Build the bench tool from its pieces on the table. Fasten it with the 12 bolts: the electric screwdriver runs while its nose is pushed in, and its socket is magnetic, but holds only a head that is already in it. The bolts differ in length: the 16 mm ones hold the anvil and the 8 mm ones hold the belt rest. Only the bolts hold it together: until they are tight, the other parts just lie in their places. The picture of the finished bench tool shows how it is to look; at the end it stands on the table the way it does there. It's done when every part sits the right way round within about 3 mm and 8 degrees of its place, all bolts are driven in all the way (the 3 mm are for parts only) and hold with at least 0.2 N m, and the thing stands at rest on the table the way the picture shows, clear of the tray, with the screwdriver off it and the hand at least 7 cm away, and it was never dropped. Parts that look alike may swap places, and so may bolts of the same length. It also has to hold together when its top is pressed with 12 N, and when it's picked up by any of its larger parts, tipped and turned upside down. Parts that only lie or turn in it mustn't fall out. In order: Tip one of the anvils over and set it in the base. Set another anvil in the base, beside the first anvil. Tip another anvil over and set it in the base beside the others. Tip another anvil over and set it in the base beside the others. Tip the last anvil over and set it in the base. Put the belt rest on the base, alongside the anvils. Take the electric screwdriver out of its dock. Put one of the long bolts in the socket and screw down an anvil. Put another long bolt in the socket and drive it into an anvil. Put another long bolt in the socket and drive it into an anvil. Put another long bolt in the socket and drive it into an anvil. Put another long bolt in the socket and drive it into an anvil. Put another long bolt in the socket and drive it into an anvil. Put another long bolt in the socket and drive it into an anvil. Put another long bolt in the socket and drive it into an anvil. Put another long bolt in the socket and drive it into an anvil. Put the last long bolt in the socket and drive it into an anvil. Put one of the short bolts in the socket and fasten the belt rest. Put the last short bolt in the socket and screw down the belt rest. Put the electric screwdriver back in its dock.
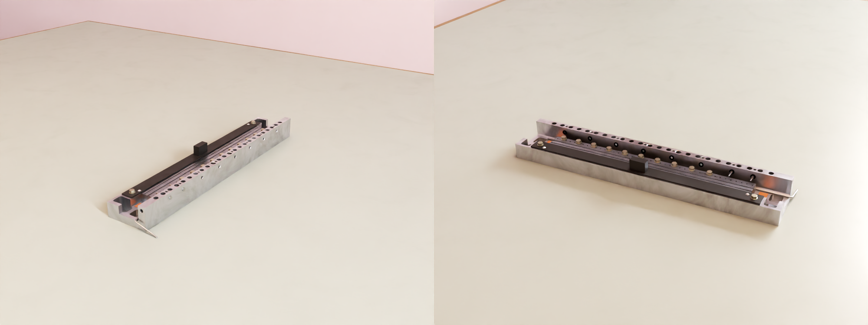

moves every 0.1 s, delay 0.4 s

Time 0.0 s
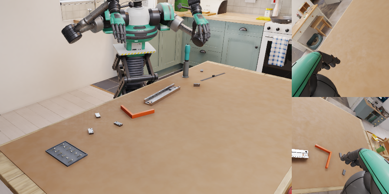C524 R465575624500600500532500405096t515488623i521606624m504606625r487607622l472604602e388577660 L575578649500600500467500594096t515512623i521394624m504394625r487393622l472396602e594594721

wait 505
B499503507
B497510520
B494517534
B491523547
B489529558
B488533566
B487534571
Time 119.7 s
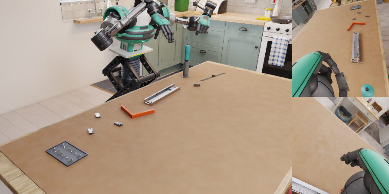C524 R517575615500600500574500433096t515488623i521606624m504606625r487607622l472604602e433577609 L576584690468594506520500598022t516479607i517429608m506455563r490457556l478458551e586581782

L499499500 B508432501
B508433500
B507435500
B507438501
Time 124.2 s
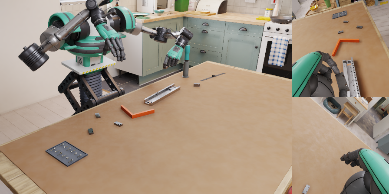C524 R463575538500600500575500433096t515488623i521606624m504606625r487607622l472604602e379577532 L529621624470594514542500591021t516479607i517429608m506455563r490457556l478458551e525590714

L505537510500507499500
L503528506
L502518502
L501508500
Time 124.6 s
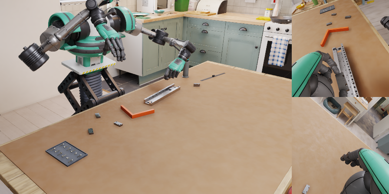C524 R463575538500600500575500433096t515488623i521606624m504606625r487607622l472604602e379577532 L533642630472594518555500584021t516479607i517429608m506455563r490457556l478458551e523594713

hold
hold
hold
hold
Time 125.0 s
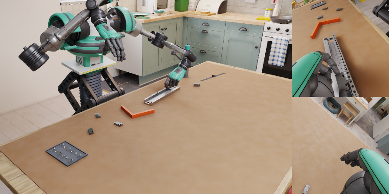C524 R463575538500600500575500433096t515488623i521606624m504606625r487607622l472604602e379577532 L535651632473595519557500582021t516479607i517429608m506455563r490457556l478458551e522597712

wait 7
L500500500500501500500
hold
hold
hold
hold
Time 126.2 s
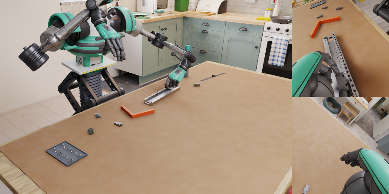C524 R463575538500600500575500433096t515488623i521606624m504606625r487607622l472604602e379577532 L535651632474595519558500582021t516479607i517429608m506455563r490457556l478458551e522597712

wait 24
L499501499502500500500
L498503498503501499500
L498505497503501498500
L499505497502501499500
L499504498
L500503499501501500500
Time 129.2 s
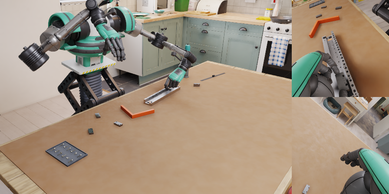C524 R463575538500600500575500433096t515488623i521606624m504606625r487607622l472604602e379577532 L534652632474594521559498581021t516479607i517429608m506455563r490457556l478458551e523597710

L500503500
L500503500
L501503500
L502502500
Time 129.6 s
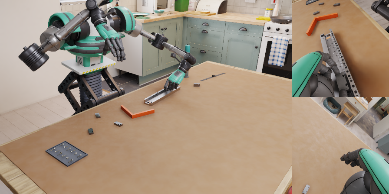C524 R463575538500600500575500433096t515488623i521606624m504606625r487607622l472604602e379577532 L534654631475594524560495580021t516479607i517429608m506455563r490457556l478458551e523598708

L502502500
L501503500
L500503499
L500503499
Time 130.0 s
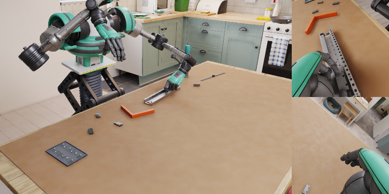C524 R463575538500600500575500433096t515488623i521606624m504606625r487607622l472604602e379577532 L534655631475594524560495580021t516479607i517429608m506455563r490457556l478458551e523599708

hold
L500502500
L500500500
hold
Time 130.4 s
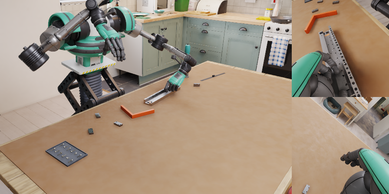C524 R463575538500600500575500433096t515488623i521606624m504606625r487607622l472604602e379577532 L535656631475594524560495580022t517479607i517429608m506455563r490457556l478458551e523599707

hold
hold
Lt499490497
hold
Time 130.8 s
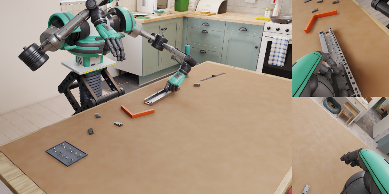C524 R463575538500600500575500433096t515488623i521606624m504606625r487607622l472604602e379577532 L535656631476594524560495580022t517479607i517429608m506455563r490457556l478458551e523599707

hold
hold
hold
Lt499491497
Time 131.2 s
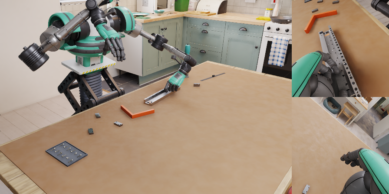C524 R463575538500600500575500433096t515488623i521606624m504606625r487607622l472604602e379577532 L535656631476594524560495580022t517479607i517429608m506455563r490457556l478458551e523599707

Lt500496499i501505498
Lt500501500i500500501
Li500499500
Lt500502500i500498500
Lt499503500i499497499
Lt498504501i499496500
Lt497505501i499496500
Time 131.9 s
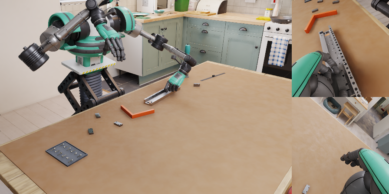C524 R463575538500600500575500433096t515488623i521606624m504606625r487607622l472604602e379577532 L535656631476594524560495580022t517480607i517429608m506455563r490457556l478458551e523599707

hold
Lt498504501i500499500
Lt500503500
hold
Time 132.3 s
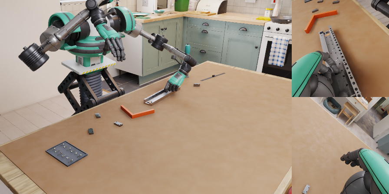C524 R463575538500600500575500433096t515488623i521606624m504606625r487607622l472604602e379577532 L535656630476594524560495580029t515484607i516424608m506455563r490457556l478458551e523599707

Lt501502500
Lt501502500
hold
hold
Lt501501500
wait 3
Lt501501500
hold
hold
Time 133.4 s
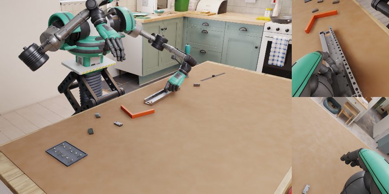C524 R463575538500600500575500433096t515488623i521606624m504606625r487607622l472604602e379577532 L535656630476594524560495580030t516485607i516424608m506455563r490457556l478458551e523599707

Lt502500500
hold
Lt502500499
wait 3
Lt500501500
hold
Lt499501500
hold
hold
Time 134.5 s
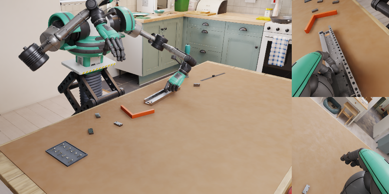C524 R463575538500600500575500433096t515488623i521606624m504606625r487607622l472604602e379577532 L535656631476594524560495580030t517485607i516424608m506455563r490457556l478458551e523599707

hold
Lt498501500
hold
hold
hold
hold
hold
hold
hold
hold
hold
hold
Lt498500500
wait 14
Lt498500500
hold
hold
hold
hold
hold
hold
hold
hold
hold
Lt497500500
hold
hold
hold
hold
hold
hold
Lt498500500
hold
hold
hold
Lt499500500
hold
hold
hold
hold
hold
hold
hold
Lt499500500
Lt499500500
Lt500500501
Lt500500501
Lt500501500
Lt499500500
hold
hold
hold
hold
hold
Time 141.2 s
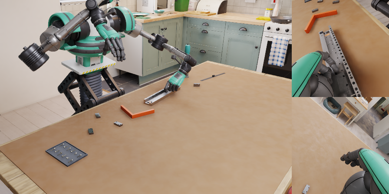C524 R463575538500600500575500433096t515488623i521606624m504606625r487607622l472604602e379577532 L535656631476594524560495580030t515484607i516424608m506455563r490457556l478458551e523599707

hold
hold
hold
hold
hold
Lt498501500
hold
hold
Lt499500500
hold
hold
Lt500501500
Lt500501500
hold
hold
Lt501500500
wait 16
L500497500
L500487499t501500500
L497477495500498500500i500499500m500501503r500501502l500501501
L487477488500495500500t500499500m500500506r500501504l501503503
L475484481499492500500m500501507l500501504
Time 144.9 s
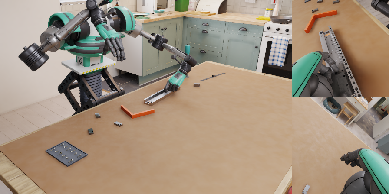C524 R463575538500600500575500433096t515488623i521606624m504606625r487607622l472604602e379577532 L535655631475594524560495580030t516485607i516424608m506455563r490457556l478458551e523599707

L468493474499490500500m500500506r500501506l501501503
L464499470499489500500m500500505r500501505l501500505
L462500469499488500500r500501505
L462499469499488500500m500500502r500500502l500500503
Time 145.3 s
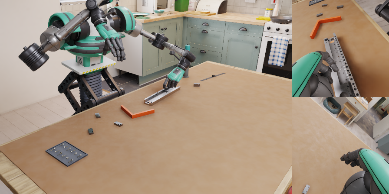C524 R463575538500600500575500433096t515488623i521606624m504606625r487607622l472604602e379577532 L527647624474594522553495585029t516484607i516423608m506457570r490458560l478460554e523598709

L463500470499488500500r500500501l500500502
L462501471499488500500
L463501473499488500500
L465500473499488500500
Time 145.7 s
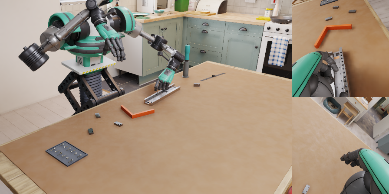C524 R463575538500600500575500433096t515488623i521606624m504606625r487607622l472604602e379577532 L513647612471594517539495592029t516484607i516423608m506456574r490460566l479461558e521602706

L465501473499488500500e495511484
L464502471499489499500
L465501470498489499500
L465501469499488500500
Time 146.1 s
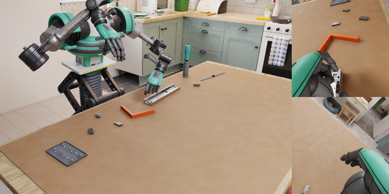C524 R463575538500600500575500433096t515488623i521606624m504606625r487607622l472604602e379577532 L497647599469594511522496597029t516484607i516423608m506456574r490460566l479461560e519607701

L464501469499488500500
L462502470499488500500
L461502471499488500500
L460501470499488499500
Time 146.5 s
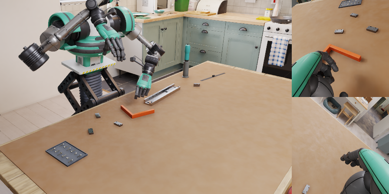C524 R463575538500600500575500433096t515488623i521606624m504606625r487607622l472604602e379576532 L480648584468595504503497600029t516484607i516423608m506456574r490460566l479461560e515614690

L460502470499488499500
L460502471499488499500
L461502472499488499500
L463502472499488500500
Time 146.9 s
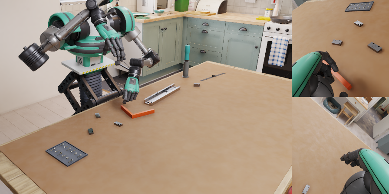C524 R463575538500600500575500433096t515488623i521606624m504606625r487607622l472604602e379576532 L465649572468595498487498599029t516484607i516423608m506456574r490460566l479461560e505622676

L464503472499488500500
L468505476499490499500
L480511486500494499500e485499486
L492514496e501498495
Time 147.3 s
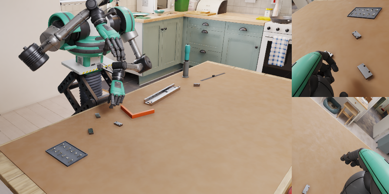C524 R463575538500600500575500433096t515488623i521606624m504606625r487607622l472604602e379576532 L447650558469594490468500595029t516484607i516423608m506456574r490460566l479461560e491626663

L499509500
hold
hold
hold
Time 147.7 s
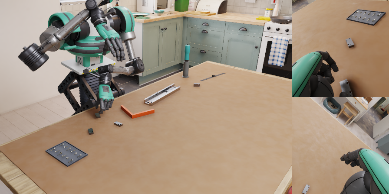C524 R463575538500600500575500433096t515488623i521606624m504606625r487607622l472604602e379577532 L439653552471595488461500592029t516484607i516423608m506456574r490460566l479461560e483626655

hold
hold
hold
hold
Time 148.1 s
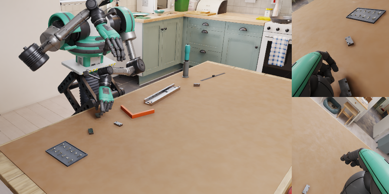C524 R463575538500600500575500433096t515488623i521606624m504606625r487607622l472604602e379577532 L439654552471595487461500592029t516484607i516423608m506456574r490460566l479461560e484626655

L500500500
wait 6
L500501501
L499503502
L499504502
L499503502
L500503503499501500500
L499504503
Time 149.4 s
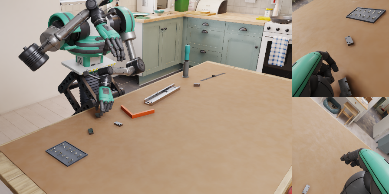C524 R463575538500600500575500433096t515488623i521606624m504606625r487607622l472604602e379577532 L439655552470595488461500592029t516484607i516423608m506456574r490460566l479461560e484626656

L499505503
L499505501
L500504500
L500503500
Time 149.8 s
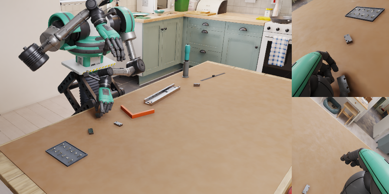C524 R463575538500600500575500433096t515488623i521606624m504606625r487607622l472604602e379577532 L439657554470595487462501592029t516484607i516423608m506456574r490460566l479461560e484627657

L500503500
L500503500
L499502500
L500503500
